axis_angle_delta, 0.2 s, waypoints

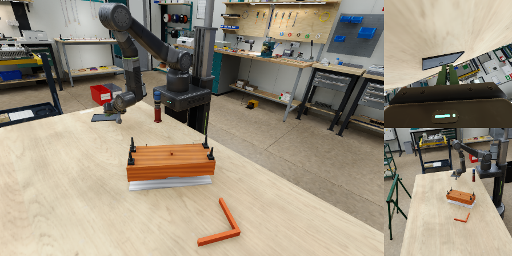R 470 -132 56, 14 -79 -60, 95 -6 30, 6. Base. Camera 852 920 552, -63 -61 -48, -72 69 7

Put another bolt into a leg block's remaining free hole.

position: 3.1 5.7 5.1; rotation: 0.31 -0.72 -0.62 35.6; gripper: 0.0
base: 0.0 0.0 0.0
